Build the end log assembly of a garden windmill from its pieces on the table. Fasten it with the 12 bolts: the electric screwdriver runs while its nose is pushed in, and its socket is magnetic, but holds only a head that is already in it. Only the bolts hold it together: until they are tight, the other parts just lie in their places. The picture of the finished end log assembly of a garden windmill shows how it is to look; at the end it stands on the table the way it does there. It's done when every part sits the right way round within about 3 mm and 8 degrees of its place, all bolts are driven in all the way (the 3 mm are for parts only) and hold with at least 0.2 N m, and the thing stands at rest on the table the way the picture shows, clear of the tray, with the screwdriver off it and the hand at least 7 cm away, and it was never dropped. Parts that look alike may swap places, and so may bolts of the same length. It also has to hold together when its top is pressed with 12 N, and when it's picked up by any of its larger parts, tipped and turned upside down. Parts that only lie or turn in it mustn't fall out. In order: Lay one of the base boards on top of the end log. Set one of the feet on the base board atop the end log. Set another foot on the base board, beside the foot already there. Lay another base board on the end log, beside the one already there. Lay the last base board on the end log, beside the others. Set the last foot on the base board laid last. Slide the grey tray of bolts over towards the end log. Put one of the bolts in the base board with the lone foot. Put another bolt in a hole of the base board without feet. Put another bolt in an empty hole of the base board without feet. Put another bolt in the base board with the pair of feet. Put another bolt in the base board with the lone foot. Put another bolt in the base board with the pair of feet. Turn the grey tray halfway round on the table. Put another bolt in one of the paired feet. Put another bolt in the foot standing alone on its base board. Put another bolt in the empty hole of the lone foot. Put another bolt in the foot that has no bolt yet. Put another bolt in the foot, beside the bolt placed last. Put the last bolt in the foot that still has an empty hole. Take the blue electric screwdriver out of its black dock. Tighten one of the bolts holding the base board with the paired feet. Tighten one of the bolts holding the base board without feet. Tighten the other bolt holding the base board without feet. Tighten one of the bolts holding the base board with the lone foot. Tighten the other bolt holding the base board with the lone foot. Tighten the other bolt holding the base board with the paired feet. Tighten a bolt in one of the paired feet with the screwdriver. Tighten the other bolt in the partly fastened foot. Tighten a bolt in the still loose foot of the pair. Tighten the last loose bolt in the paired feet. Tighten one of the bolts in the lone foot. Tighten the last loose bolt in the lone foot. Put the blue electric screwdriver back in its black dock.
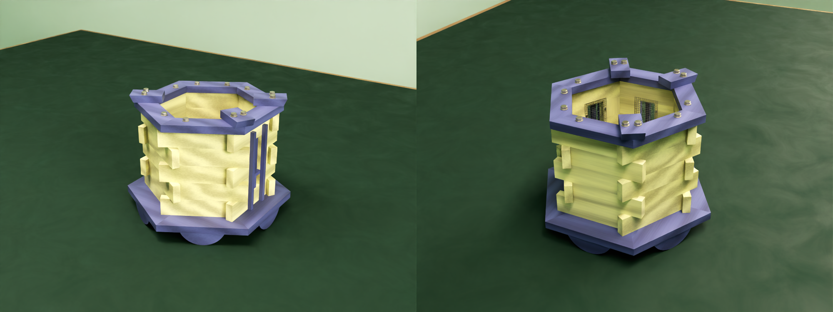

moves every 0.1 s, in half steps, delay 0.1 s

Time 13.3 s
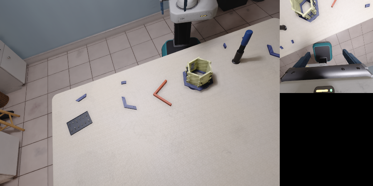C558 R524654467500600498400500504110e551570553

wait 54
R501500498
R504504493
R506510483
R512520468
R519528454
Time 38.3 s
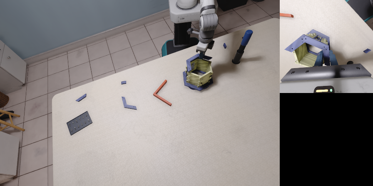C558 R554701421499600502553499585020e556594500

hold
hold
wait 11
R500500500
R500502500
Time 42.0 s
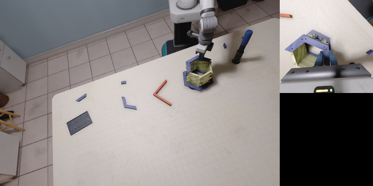C558 R555704421498600501553500585020e556595499

hold
hold
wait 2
R500496500
R500492500
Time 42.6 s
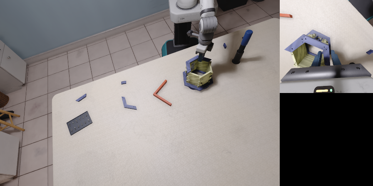C558 R555704420498600501553500585032e556595499

R500488500
R502484501
R500484500
R500486500
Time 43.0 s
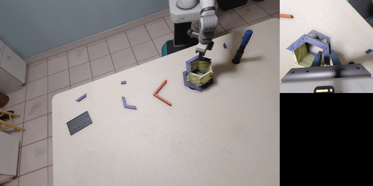C558 R555701421498600501553500585032e556594500

hold
hold
hold
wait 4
R500498500
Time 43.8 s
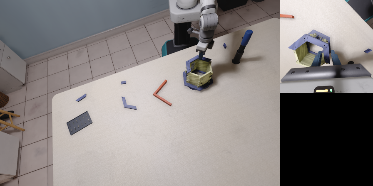C558 R555700420498600501553500585032e556594501

hold
hold
R500500500
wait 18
R500494500
R501490503500498500500
R509486509500492500500
R518484518500482500503
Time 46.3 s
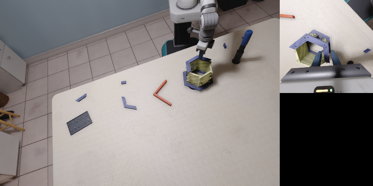C558 R555698421498600501551500586032e557593502

R534482531500468500500
R548486543500454500500
R561500556501440498500
R569516563501430498500
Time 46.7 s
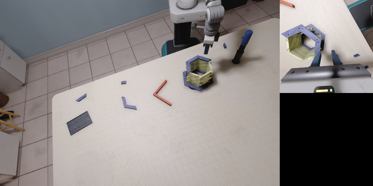C558 R566696429498600500520500598035e561587509

R573528567501426498500
R573538567500424500500
R572546566500424500500
R571552563501424498500
